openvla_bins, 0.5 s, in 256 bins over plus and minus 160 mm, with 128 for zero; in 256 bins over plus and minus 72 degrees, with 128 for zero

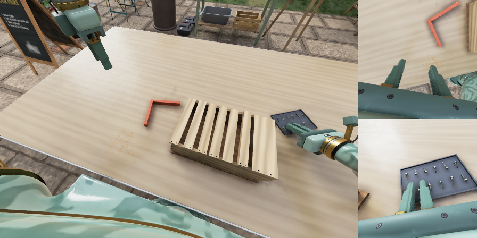R 443 30 505, -13 -40 91, 99 -14 9, 11. L -215 -166 364, 0 55 83, 67 62 -41, 49. Base. Head 18 57. Camera 460, 0 -55 -84

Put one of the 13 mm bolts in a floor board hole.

128 129 129 128 128 128 16 128 128 128 128 128 128 113 128 128 128 128 128
